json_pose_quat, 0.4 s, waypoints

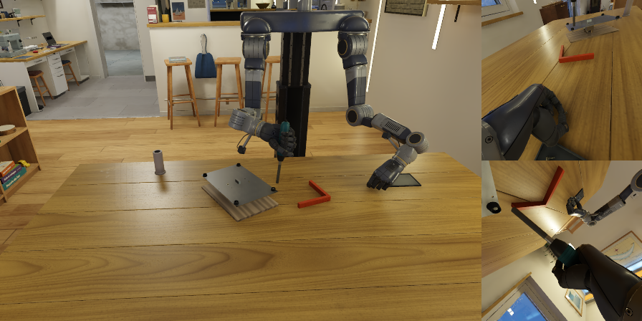R 595 -134 226, 94 33 -3, -32 89 -32, 0, tips 35 64 103, 20 38 68, 6 36 68, -9 32 65, -21 30 63. L 464 214 -2, -30 -27 -91, -66 75 -1, 0, tips 18 -39 106, 19 -51 108, 7 -44 64, -11 -42 57, -22 -42 52. Base. Camera 1568 -333 677, -90 3 -44, 4 100 -2
{"right": {"position": [0.595, -0.134, 0.226], "rotation": [0.696, -0.232, 0.679, 0.005], "gripper": 0.000, "thumb": [0.035, 0.064, 0.103], "index": [0.020, 0.038, 0.068], "middle": [0.006, 0.036, 0.068], "ring": [-0.009, 0.032, 0.065], "little": [-0.021, 0.030, 0.063]}, "left": {"position": [0.464, 0.214, -0.002], "rotation": [0.192, 0.342, -0.917, 0.077], "gripper": 0.000, "thumb": [0.018, -0.039, 0.106], "index": [0.019, -0.051, 0.108], "middle": [0.007, -0.044, 0.064], "ring": [-0.011, -0.042, 0.057], "little": [-0.022, -0.042, 0.052]}, "base": [0.000, 0.000, 0.000]}

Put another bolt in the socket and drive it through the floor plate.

{"right": {"position": [0.536, -0.069, 0.211], "rotation": [0.732, -0.347, 0.587, -0.016], "thumb": [0.034, 0.065, 0.102], "index": [0.021, 0.044, 0.056], "middle": [0.006, 0.043, 0.058], "ring": [-0.010, 0.042, 0.050], "little": [-0.023, 0.040, 0.048]}, "left": {"position": [0.464, 0.214, -0.007], "rotation": [0.192, 0.341, -0.917, 0.076], "thumb": [0.019, -0.043, 0.104], "index": [0.020, -0.047, 0.105], "little": [-0.021, -0.041, 0.052]}}
